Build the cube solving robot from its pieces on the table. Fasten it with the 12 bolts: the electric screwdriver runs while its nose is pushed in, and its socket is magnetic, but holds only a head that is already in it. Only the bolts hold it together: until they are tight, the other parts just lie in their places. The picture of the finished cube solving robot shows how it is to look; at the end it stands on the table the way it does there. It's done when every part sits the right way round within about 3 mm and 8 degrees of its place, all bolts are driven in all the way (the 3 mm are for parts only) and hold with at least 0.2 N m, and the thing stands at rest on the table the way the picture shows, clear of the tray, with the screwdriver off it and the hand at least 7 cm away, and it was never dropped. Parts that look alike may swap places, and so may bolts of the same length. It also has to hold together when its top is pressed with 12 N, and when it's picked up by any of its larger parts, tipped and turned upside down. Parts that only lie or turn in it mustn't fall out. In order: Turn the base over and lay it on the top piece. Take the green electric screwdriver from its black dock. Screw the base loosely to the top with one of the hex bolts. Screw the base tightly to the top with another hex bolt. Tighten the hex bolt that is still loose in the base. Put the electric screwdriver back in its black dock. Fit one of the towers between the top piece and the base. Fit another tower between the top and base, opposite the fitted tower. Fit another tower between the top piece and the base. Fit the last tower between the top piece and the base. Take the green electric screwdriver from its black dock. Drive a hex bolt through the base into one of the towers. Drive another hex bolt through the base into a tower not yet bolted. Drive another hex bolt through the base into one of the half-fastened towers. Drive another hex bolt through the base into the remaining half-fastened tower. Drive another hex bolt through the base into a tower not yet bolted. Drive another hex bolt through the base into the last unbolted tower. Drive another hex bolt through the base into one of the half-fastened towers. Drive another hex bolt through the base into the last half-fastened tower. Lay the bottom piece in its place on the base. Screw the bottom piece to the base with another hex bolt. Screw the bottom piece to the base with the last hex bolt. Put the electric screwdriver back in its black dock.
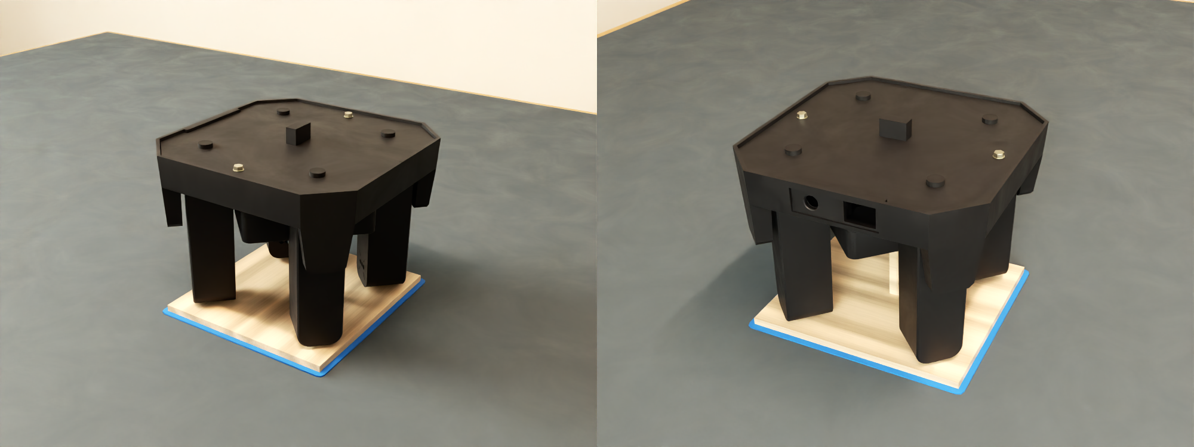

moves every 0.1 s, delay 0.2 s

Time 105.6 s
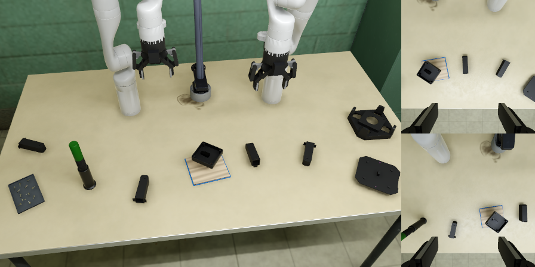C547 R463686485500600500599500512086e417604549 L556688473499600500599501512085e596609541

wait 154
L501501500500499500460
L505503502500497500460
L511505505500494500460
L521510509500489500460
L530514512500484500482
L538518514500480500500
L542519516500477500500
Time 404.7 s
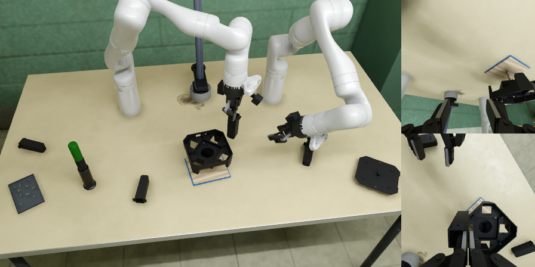C547 R525717471501600500452500412002e451628490 L570737470451574546431499428055e597635495

R479509506 L539519511481520487500
R489510503 L534517510482518489500
R494510502 L530515509483516491500
R497507501500500500500 L528513508484515492500
R499504500 L528512508484514494500
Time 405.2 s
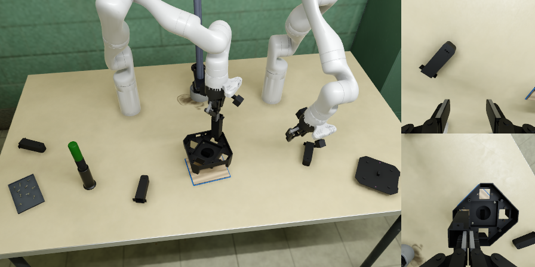C547 R513722474501600500451501413002e439622494 L590749476485595529409498458055e590622509

R500503499 L527511507484514495500
L526511507484513496500
L524511507484513497500
R500500500 L525510507485512498500
L524510507485512499500e527494523
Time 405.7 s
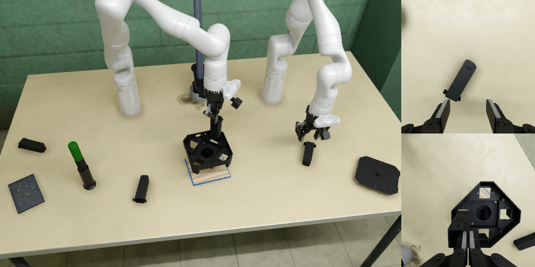C547 R512724474501600500451501413002e438622493 L605755479498600503401499483055e592615523

L521509506487511499500e534497521
L518508506489509500500
L516508504490509501500
L516509505490508501500
L516508504490508501500
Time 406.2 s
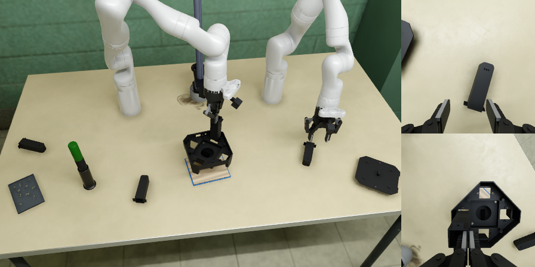C547 R512724474501600500451501413002e438622493 L616760483499598480400499504055e606613534

L516508505490508502500
L516508505490508503500
L516508505490508503500
L516509505490508503500
L515508505490508503500
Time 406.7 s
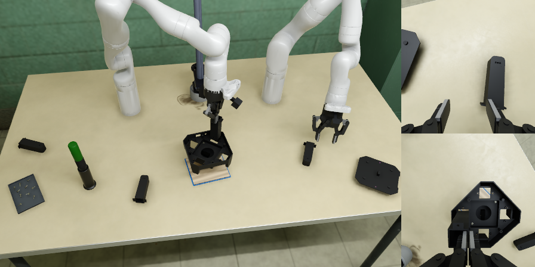C547 R512724474501600500451501413002e438622493 L625765485493593464402500519055e630618546

L514507504492507503500
L511505503493506502500
L506503502
hold
hold
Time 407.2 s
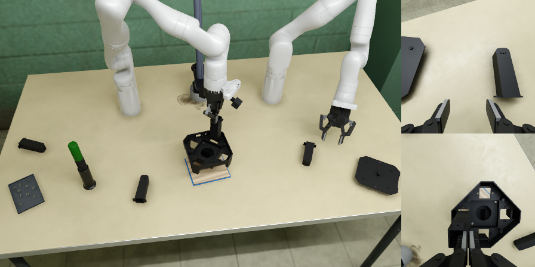C547 R512724474501600500451501413002e438622493 L632768487484586452405500532055e653631566

hold
hold
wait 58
L498500499
R500501500 L494499497
R500502500 L486498493
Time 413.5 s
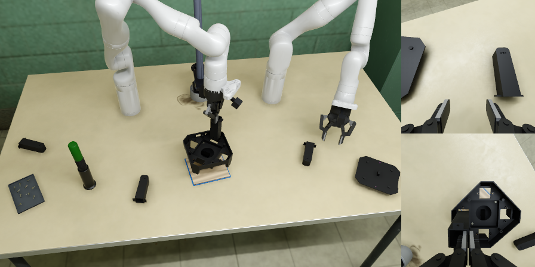C547 R512724474501600500451501413002e439622493 L632768487484586452405500532055e655633567

R500503501 L477498489
R500504501 L469497487
R500504501 L466497486
R500504500 L466498486
L468501486500499500500
